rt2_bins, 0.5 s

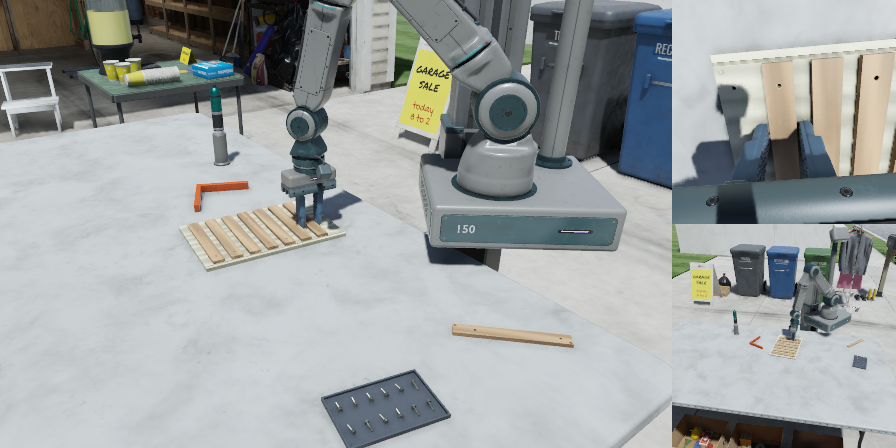R 1 -377 21, 0 0 -100, 54 -84 0, 27. Base. Camera 1093 -253 556, -89 -5 -44, -6 100 0

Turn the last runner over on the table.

0 161 139 161 136 115 144 192 128 128 128
